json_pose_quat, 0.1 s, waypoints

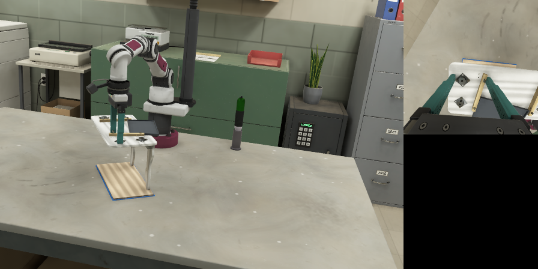R 540 8 205, -1 -1 -100, -82 -58 1, 74. Camera 1778 473 669, -94 -15 -32, -19 98 9
{"arm": {"position": [0.540, 0.008, 0.205], "rotation": [0.004, 0.888, -0.459, -0.002], "gripper": 0.074}}

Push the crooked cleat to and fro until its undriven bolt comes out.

{"arm": {"position": [0.541, 0.009, 0.204], "rotation": [0.003, 0.886, -0.464, 0.000], "gripper": 0.072}}
